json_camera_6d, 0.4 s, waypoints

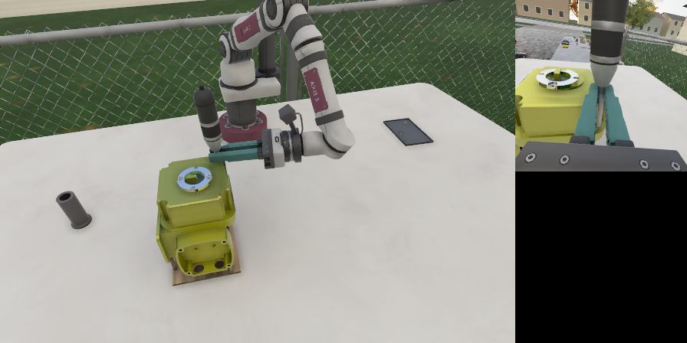R -86 -36 590, -99 10 8, -1 -69 72, 10. Camera 561, -4 -76 -65
{"arm": {"position": [-0.086, -0.036, 0.590], "rotation": [-0.129, -0.716, -0.686, -0.013, -0.690, 0.723], "gripper": 0.010}}

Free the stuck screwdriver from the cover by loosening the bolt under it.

{"arm": {"position": [-0.085, -0.035, 0.589], "rotation": [-0.104, -0.698, -0.709, -0.305, -0.656, 0.691], "gripper": 0.000}}
